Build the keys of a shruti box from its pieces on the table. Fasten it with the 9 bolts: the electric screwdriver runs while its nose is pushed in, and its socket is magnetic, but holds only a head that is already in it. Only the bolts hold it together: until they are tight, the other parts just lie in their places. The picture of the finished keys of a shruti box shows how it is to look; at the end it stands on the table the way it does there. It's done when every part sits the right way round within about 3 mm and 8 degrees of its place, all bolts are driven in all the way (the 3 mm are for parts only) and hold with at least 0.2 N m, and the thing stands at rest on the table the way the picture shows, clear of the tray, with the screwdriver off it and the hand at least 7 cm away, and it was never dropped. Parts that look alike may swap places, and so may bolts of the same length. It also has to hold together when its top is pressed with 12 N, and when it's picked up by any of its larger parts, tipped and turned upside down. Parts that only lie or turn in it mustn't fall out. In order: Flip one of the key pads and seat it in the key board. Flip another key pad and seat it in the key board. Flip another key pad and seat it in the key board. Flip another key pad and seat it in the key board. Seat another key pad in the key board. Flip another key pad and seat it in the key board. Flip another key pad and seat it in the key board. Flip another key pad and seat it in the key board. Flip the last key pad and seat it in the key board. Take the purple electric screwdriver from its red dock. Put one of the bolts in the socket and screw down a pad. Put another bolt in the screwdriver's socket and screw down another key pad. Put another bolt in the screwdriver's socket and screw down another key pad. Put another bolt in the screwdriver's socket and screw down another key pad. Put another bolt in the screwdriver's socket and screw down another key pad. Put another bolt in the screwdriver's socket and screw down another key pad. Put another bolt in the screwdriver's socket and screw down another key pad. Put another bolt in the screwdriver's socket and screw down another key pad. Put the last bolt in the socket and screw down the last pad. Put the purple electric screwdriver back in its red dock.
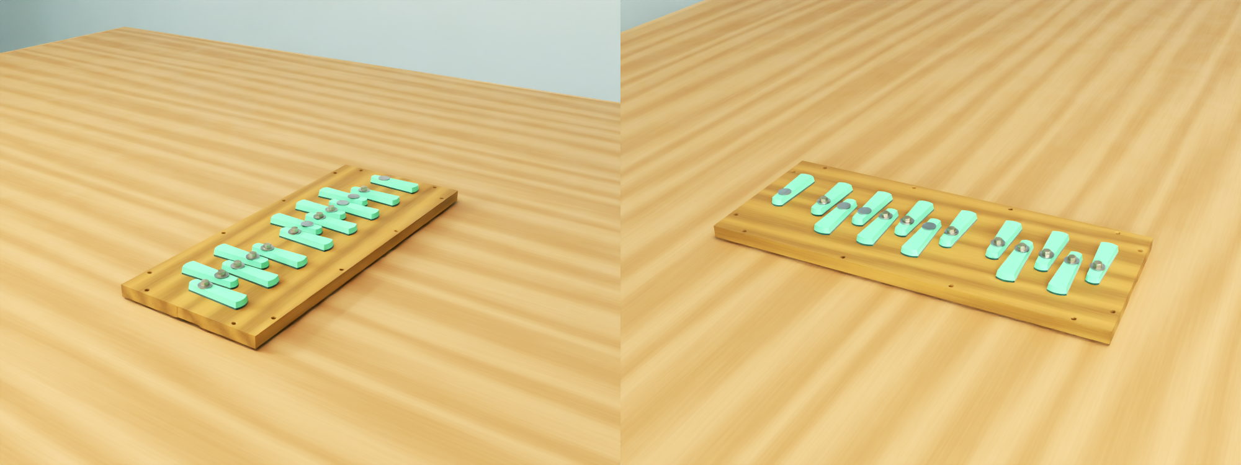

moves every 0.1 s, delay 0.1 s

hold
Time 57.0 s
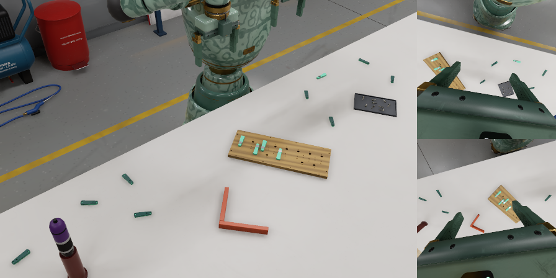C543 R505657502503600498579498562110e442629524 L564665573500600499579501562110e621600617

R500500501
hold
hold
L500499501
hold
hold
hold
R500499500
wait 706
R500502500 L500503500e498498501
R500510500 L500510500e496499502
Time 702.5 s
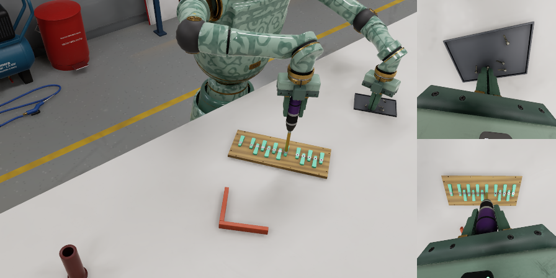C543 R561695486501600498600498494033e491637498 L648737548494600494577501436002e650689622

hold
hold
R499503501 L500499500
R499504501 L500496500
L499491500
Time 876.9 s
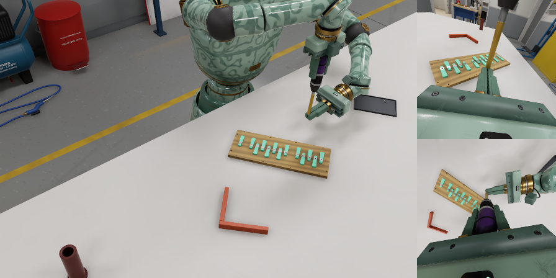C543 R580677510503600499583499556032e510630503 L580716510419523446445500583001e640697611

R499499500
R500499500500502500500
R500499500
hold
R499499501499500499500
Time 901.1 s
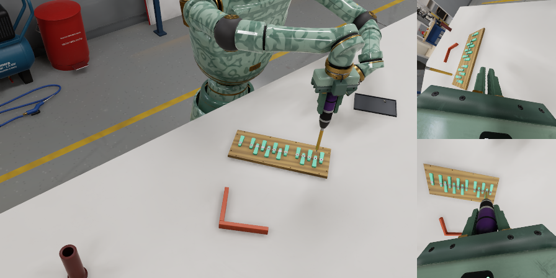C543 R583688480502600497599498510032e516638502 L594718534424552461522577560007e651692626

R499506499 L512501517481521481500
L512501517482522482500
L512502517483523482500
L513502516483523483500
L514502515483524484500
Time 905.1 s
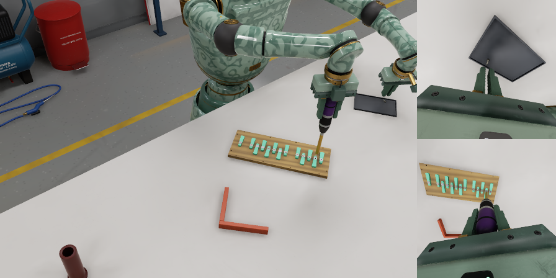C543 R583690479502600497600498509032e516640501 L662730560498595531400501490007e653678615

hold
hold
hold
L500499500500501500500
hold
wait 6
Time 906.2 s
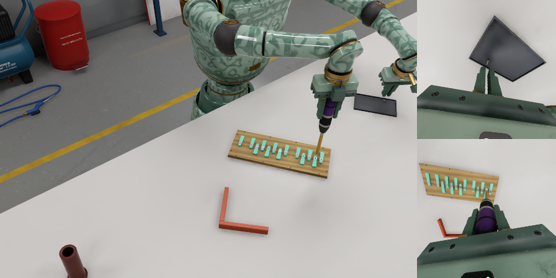C543 R583690479502600497600498509032e516640501 L663730560498595531400501491007e653678615

hold
hold
hold
hold
hold
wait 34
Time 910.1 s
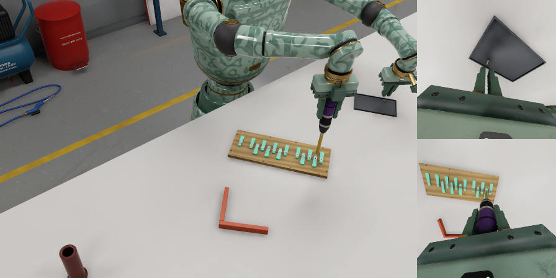C543 R583690479502600497600498509032e516640501 L663730560498595531400501491007e653678615

hold
hold
hold
hold
hold
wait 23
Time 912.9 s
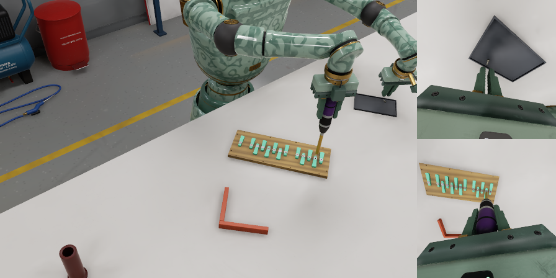C543 R583690479502600497600498509032e516640501 L663730560498595531400501491007e653678615

hold
hold
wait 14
R499499501 L499501501
R499500501 L499503501500499500500
R499502501 L499507501
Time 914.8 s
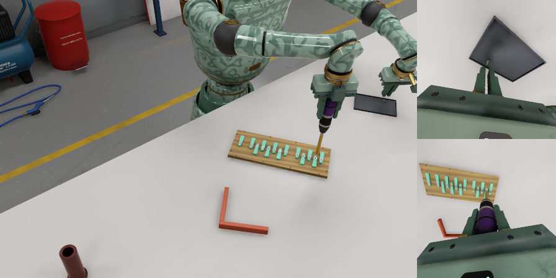C543 R583690479502600497600498509032e515640501 L663730560498595531400501491007e653678615

R499502501 L499510501499499500500
R499502501 L500510500499499500500
R499501501 L501508501
L499506501
R500500501 L499504500
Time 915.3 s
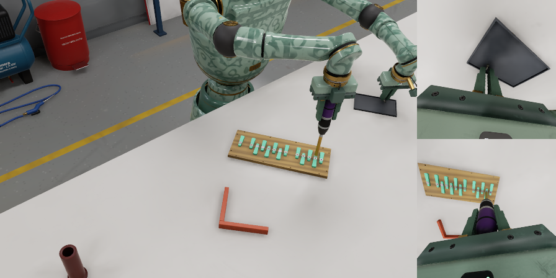C543 R583692479502600497600498509032e515641501 L663735560497595530401500489007e651681615

hold
R500500501 L500501501
hold
R500500500
L500501501500499500493
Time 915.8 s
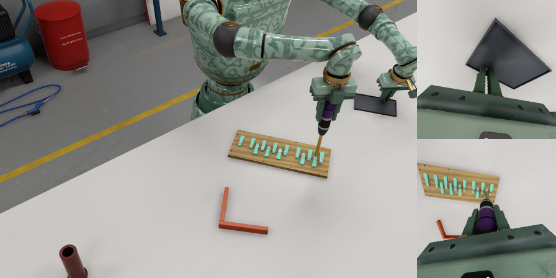C543 R583692480502600497600498509032e515642501 L662736560497595530401501489007e651682615

hold
R499498501
hold
hold
hold
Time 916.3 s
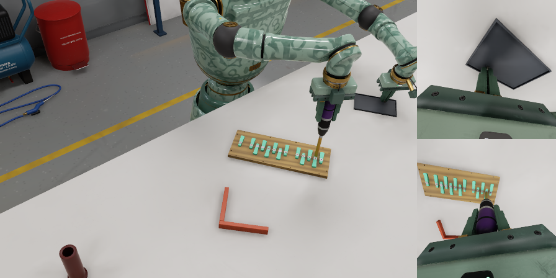C543 R583693479502600497600498509032e515642501 L662736560497595530401501489002e651682615

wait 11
R500500501
R501502501
R501503500
R500502500
hold
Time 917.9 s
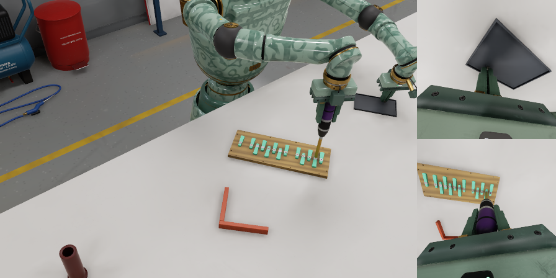C543 R583694479502600497600498509032e515642501 L662736560497595530401501489002e651682615

hold
hold
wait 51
R500500501
R500502501
R500503500
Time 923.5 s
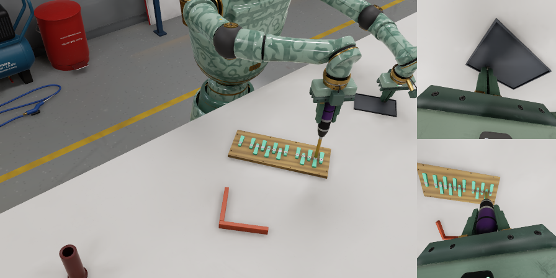C543 R583694480502600497600498509032e515643501 L662736560497595530401501489002e651682615

R500503500
hold
hold
R500502500
hold
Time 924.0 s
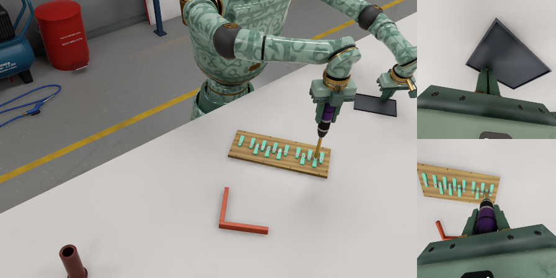C543 R583694480502600497600498509032e515643501 L662736560497595530401501489002e651682615

hold
R500503500
L500500501
R500503500 L500497501
L500492501
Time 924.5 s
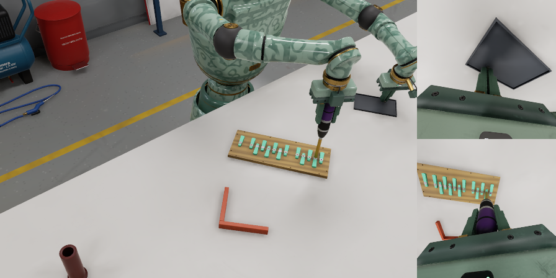C543 R583695480502600497600498509032e515643501 L662736560497595530401501489002e651682615

R500503500 L499486500
L495482497498501500500
R500504500 L487482492496501500500
L478484486492501501500
L467489480488502502500
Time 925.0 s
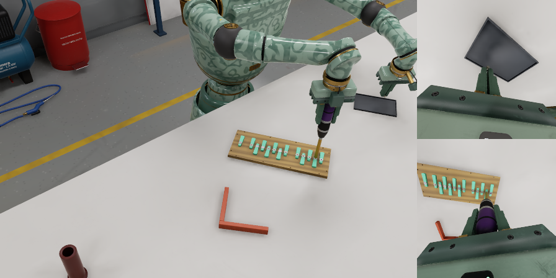C543 R583695480502600497600498510032e515643501 L657728556498597524401500490002e653678616

L460494475485502503500
L456497471483502503500
L454498469483502503500
R500504500 L453496468482503502500
L453494468482502502500
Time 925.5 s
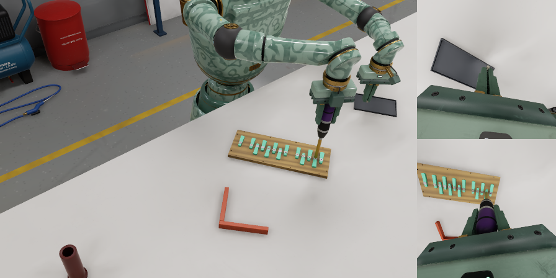C543 R583695480502600497600498510032e515643501 L637726543494600498400494494002e650684616

L453494468482502502500
L453495469482502501500
L452495470481503501500
L451495470481503501500
R500504500 L450494470481502500500
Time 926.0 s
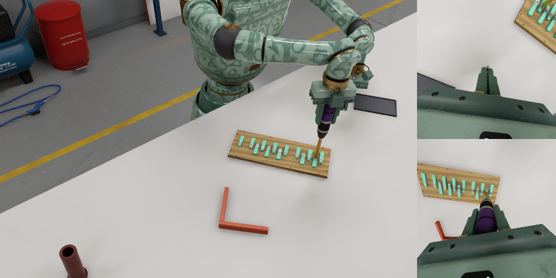C543 R583695480502600497600499510032e515643501 L609722524491593463400491502002e640696609

L450494470482502500500
L451493470482502500500e470520487
L453494470481502500500
L453495471481502499500
L453495472481501499500
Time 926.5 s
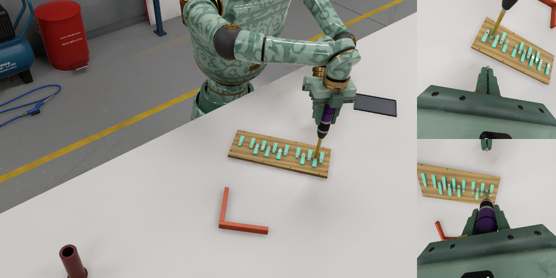C543 R583696480502600497600498510032e515644501 L587719510490578438401493507002e628703603

L453494472481501499500
R500504500 L453493472482501499500
L454494473482501499500e468508490
L459496477484501499500
L467500483487501499500
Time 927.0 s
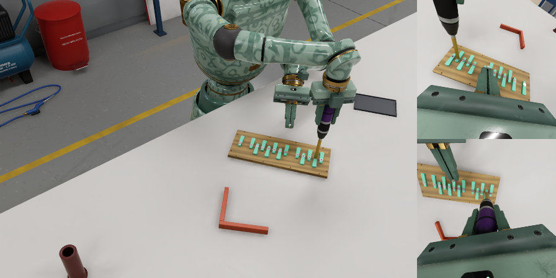C543 R583696480502600497600498510032e515644501 L560715494490553416401498511002e609709596

L477502488490501499500
R500504500 L487505493
L495505496498500499500
L499503498
hold
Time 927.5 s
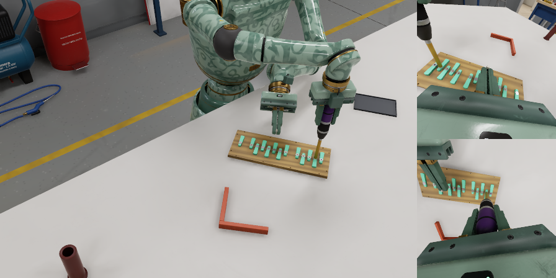C543 R583696480502600497600498510032e515644501 L554717490490544411401500511002e604709595

hold
R500504500
hold
hold
hold
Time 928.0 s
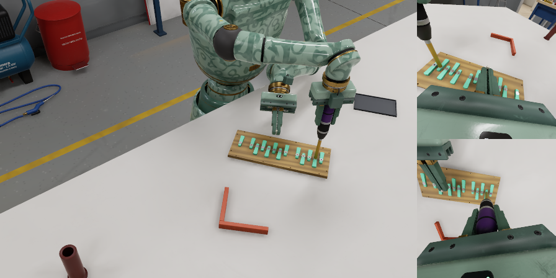C543 R583696480502600497600498510032e515644501 L554717490490545411401500511002e604709595

hold
R500504500
hold
hold
hold
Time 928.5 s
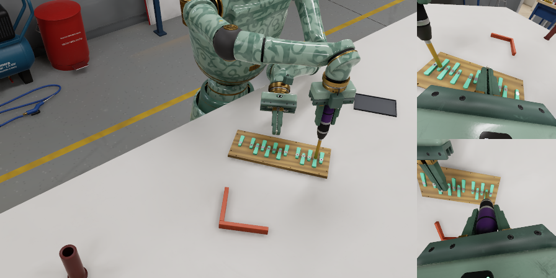C543 R583696479502600497600498510033e515644501 L554717490490545411401500511002e604709595

hold
hold
hold
hold
hold
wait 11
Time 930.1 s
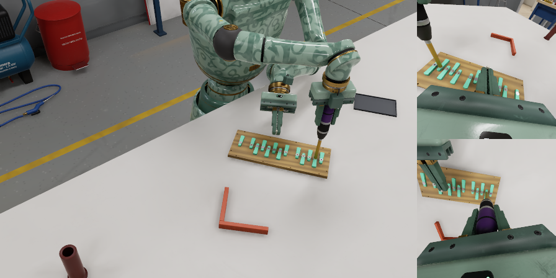C543 R583696479502600497600498510033e515644501 L554717490490545411401500511002e604709595

hold
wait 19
R498503500501500498500
R495503499501500496500
R492503497503500493500
R489503495505500491500
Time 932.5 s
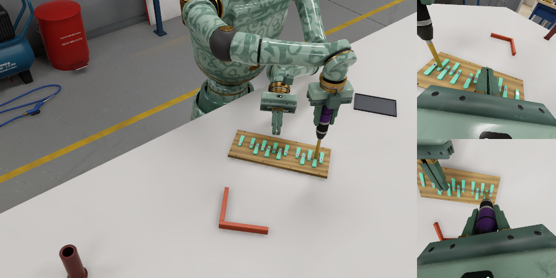C543 R582696479506600498599494510033e513644500 L554717490490545411401500511002e604709595

R486504494506500489500
R484504494506501487500
R484504494506501487500
R485505494506500488500
R488505494505500489500
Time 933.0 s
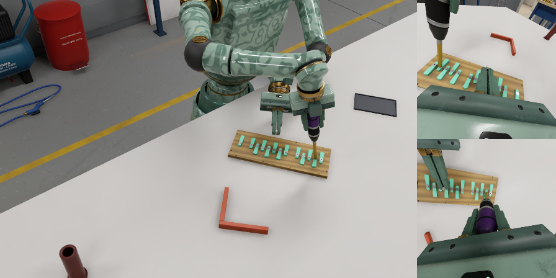C543 R573697475529595509595470507033e493651496 L554717490490545411401500511002e604709595

R490504495504500492500
R494501497502500495500
R496500499501500497500
R498498500
R498496500
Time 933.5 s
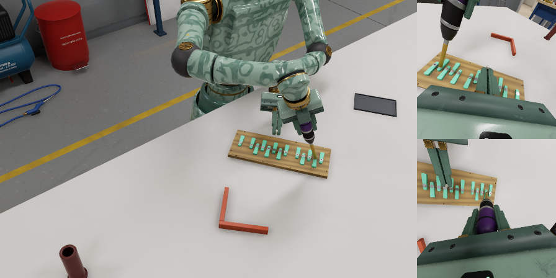C543 R570698474538592513592461506033e487654496 L554717490490545411401500511002e604709595

R498495500
R498495500
R499495500
R499494500
R499494500
